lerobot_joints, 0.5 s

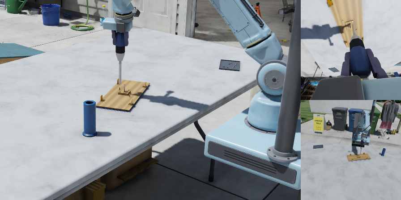R joints -16 35 -10 82 -25 72 -121, 634 68 219, 7 -17 -98, 92 38 0, 33. Torso joints 458. Base. Camera -467 1405 680, 55 -75 -37, -80 -60 4
{"j1.pos": -16.1, "j2.pos": 35.2, "j3.pos": -9.5, "j4.pos": 82.1, "j5.pos": -25.4, "j6.pos": 71.5, "j7.pos": -121.0, "grip.pos": 46, "t1.pos": 458.3, "forward.pos": 0.0, "left.pos": 0.0, "turn_left.pos": 0.0}

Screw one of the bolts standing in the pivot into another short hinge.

{"j1.pos": -16.1, "j2.pos": 35.6, "j3.pos": -9.4, "j4.pos": 82.8, "j5.pos": -25.0, "j6.pos": 70.0, "j7.pos": -120.3, "grip.pos": 0, "t1.pos": 458.4, "forward.pos": 0.0, "left.pos": -0.1, "turn_left.pos": 0.0}
